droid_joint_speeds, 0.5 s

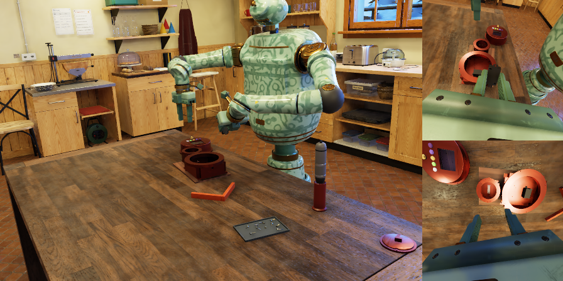R joints 89 41 -87 111 119 -110 94, 441 -165 226, 0 1 -100, -18 98 1, 53. L joints 66 52 -74 109 133 -64 134, 401 84 223, -17 -79 -59, -97 22 -2, 24. Torso joints 348. Base. Camera 1226 1295 615, -51 -81 -29, -84 54 -6

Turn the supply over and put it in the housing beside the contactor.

[-0.41, 0.19, 0.38, -0.05, -0.01, 0.58, -0.58, 0.52, -0.97, -0.11, 0.54, -0.02, 0.37, 0.79, -1.04, 1.00, 0.000, 0.000, 0.000, 0.000]
